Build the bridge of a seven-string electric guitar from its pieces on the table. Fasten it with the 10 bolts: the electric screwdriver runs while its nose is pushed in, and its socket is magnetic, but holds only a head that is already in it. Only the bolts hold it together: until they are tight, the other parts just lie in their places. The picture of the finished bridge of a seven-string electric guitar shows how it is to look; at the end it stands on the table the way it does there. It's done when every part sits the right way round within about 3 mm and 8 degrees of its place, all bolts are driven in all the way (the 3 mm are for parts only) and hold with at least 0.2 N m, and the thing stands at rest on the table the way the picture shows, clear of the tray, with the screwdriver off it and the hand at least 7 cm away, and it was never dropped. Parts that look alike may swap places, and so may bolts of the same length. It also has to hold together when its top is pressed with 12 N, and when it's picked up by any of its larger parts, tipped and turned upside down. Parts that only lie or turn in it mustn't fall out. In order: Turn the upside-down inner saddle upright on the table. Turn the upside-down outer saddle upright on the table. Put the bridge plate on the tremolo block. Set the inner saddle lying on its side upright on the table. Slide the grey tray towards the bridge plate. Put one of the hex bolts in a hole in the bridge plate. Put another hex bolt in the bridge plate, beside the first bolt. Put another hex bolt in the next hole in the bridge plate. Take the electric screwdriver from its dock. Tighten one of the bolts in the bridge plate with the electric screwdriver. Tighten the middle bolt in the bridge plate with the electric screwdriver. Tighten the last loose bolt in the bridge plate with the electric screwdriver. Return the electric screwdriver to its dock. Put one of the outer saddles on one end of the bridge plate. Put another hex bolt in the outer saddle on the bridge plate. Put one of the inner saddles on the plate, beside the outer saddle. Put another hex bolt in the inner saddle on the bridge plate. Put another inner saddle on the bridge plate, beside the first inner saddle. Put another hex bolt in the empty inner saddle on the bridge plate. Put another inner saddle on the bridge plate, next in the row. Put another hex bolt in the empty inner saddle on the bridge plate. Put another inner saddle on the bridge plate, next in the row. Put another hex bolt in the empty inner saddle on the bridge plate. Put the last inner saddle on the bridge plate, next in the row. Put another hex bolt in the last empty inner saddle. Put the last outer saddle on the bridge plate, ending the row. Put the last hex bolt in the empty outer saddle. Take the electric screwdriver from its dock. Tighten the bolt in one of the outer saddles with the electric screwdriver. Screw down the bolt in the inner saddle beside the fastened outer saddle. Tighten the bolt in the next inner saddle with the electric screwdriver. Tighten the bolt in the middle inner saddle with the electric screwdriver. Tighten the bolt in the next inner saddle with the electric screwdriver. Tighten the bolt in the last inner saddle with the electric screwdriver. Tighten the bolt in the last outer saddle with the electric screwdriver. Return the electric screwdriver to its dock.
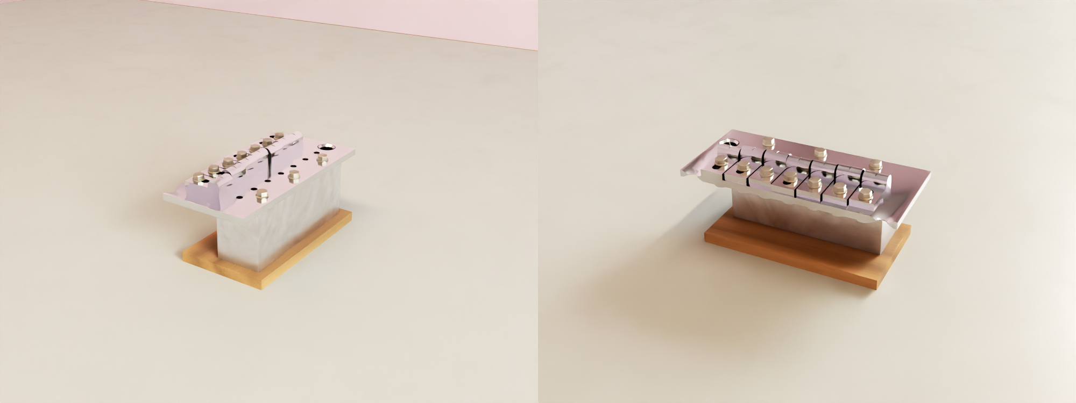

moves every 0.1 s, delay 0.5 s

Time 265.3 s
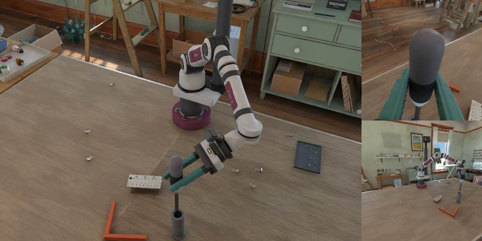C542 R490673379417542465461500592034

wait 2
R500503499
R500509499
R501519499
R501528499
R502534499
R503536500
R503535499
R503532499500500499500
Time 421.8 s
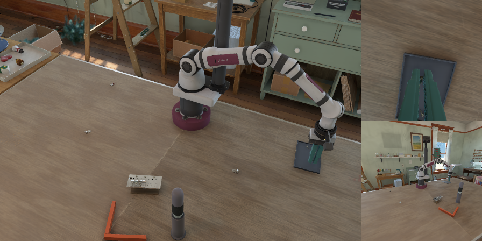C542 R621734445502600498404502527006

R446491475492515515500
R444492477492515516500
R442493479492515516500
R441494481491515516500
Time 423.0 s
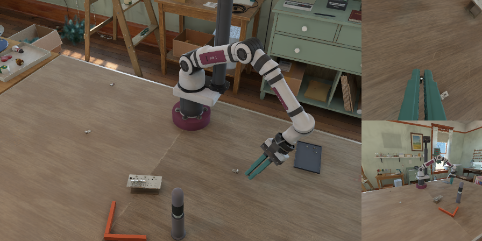C542 R554718418444582486445476580006

R443498494489511518500
R442499496489510517500
R442501498490509517500
R445503500490509516500
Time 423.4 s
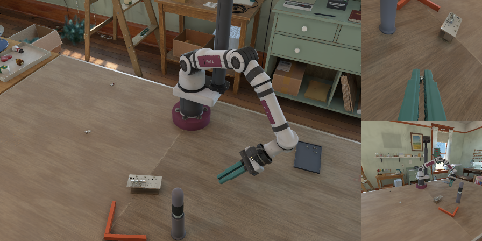C542 R527716414422561490471478593006

R451506501491508514500
R459510502493506511500
R470511503495504507500
R483511502498503504500
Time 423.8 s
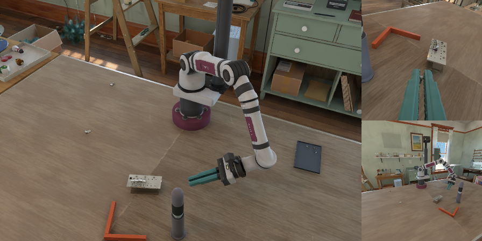C542 R502715412408539497492488599006

R492509500
hold
hold
hold
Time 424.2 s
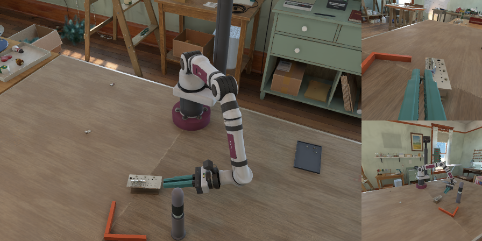C542 R483719413402521504504499600006

hold
hold
hold
hold
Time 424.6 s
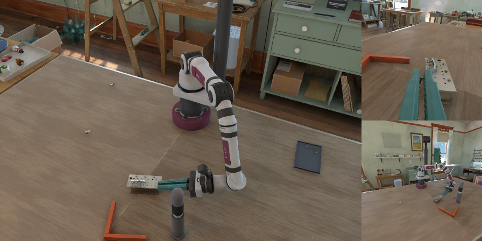C542 R480721413402519506506500600006

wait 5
R497500502
R492500504
R485500506
R478500509
R476500510
R478502509
R483503507
R489503505
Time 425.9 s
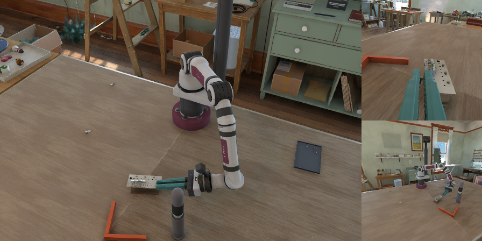C542 R478721414402519506506500600006

R494502503
hold
hold
R500500500
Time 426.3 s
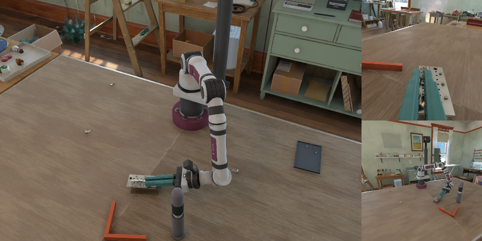C542 R468722419402519506506500600006

hold
hold
hold
R500501499
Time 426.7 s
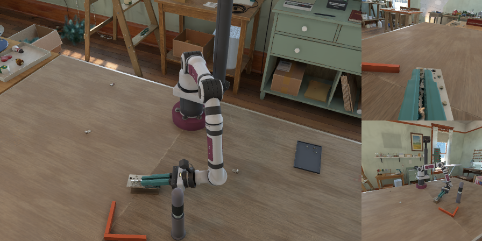C542 R465723420402519506506500600006

R500503499
R500504500
hold
R500501500
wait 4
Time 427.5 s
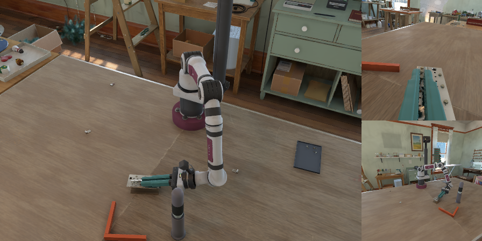C542 R465724420402519506506500600006

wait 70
R500500500500500500514
R500500500500500500505
hold
hold
R500499500
R500494500
R500486501499501500500
R494479505495505498500
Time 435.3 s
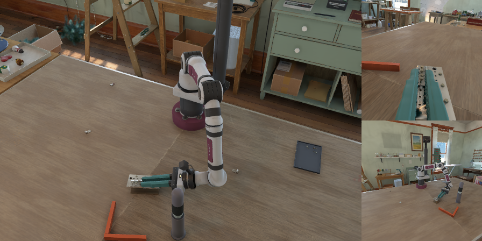C542 R465724420402519506506500600011

R486475511491510496530
R477480520485517494500
R471488526479523492500
R471495527476526492500
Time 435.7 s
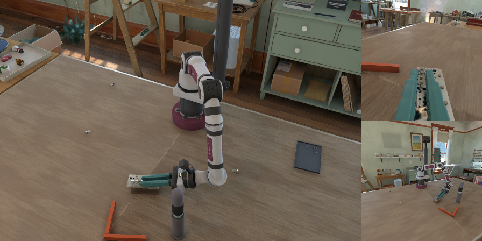C542 R465723420402519506506500600011

R472499526475527493500
R474500525476528494500
R475501525476528495500
R476501524477529496500
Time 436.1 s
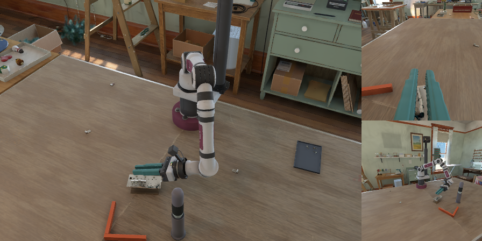C542 R458713426406529520525517595019

R477500524478529497500
R478501524478530498500
R479503524479530500500
R480504524480530501500
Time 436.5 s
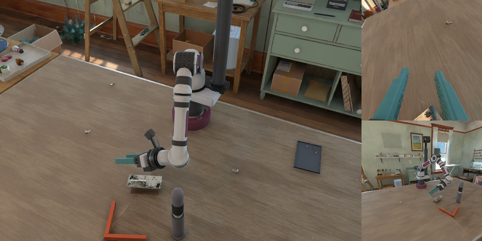C542 R446713439423549540562543566041

R480504525480531501500
R481504525481531501500
R481504525482531502500
R481504525483532503500
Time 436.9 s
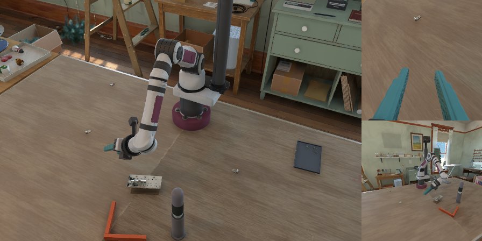C542 R437714450445567550582555516041

R481503524484532503500
R481503523484533503500
R481503523485533504500
R481503523486533504500
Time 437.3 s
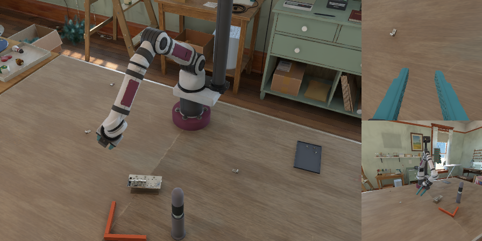C542 R429717460467581548576553462041

R481504524486533504500
R481506524487534504500
R480508525488534504500
R481509525489534504500
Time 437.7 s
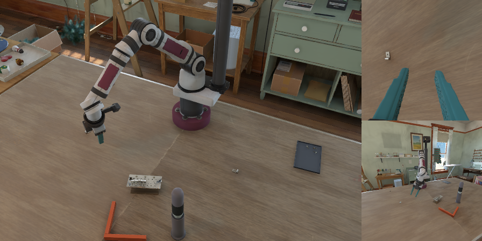C542 R422719469483590539548542423041

R482510526489534503500
R482511527489534503500
R482513527491533503500
R485516523493527501500
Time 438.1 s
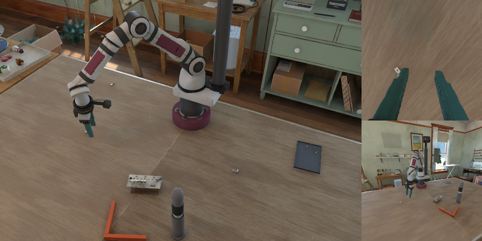C542 R413721480496597523494523403041

R488518519495521500500
R493517513498512500500
R497514506500505500500
R499508502500501500500
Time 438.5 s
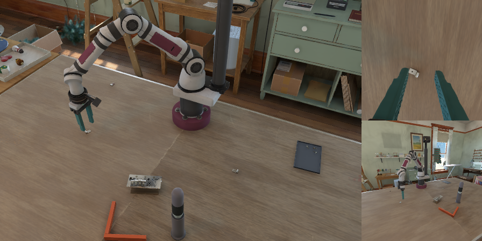C542 R405726490499600507446506416041

hold
hold
hold
hold
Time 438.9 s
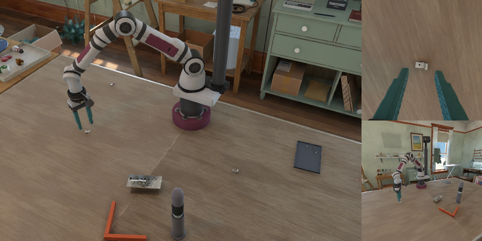C542 R400733497501600501425502433041

hold
hold
hold
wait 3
R500503500
